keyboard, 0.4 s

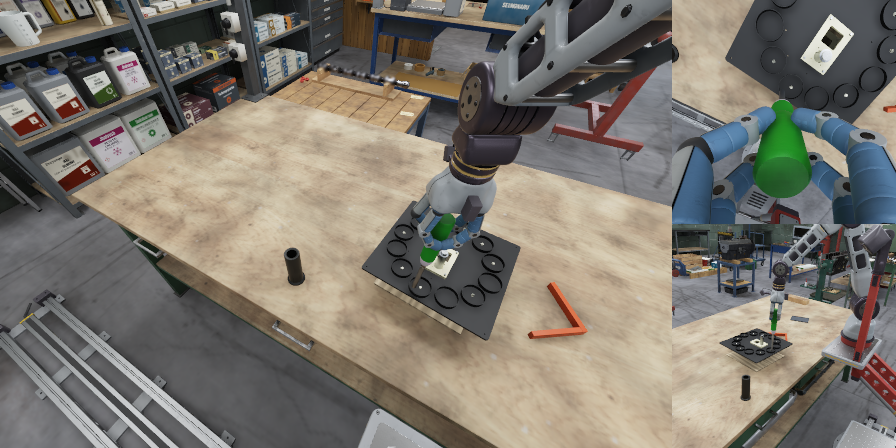R 184 394 325, -1 100 4, 100 1 0, 12, tips 21 -14 144, 18 14 144, -18 4 141, -18 -6 142. Base. Head 30 48. Camera 684, 0 74 67, 100 0 0

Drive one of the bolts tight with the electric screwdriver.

> d11 f1 s3 x12
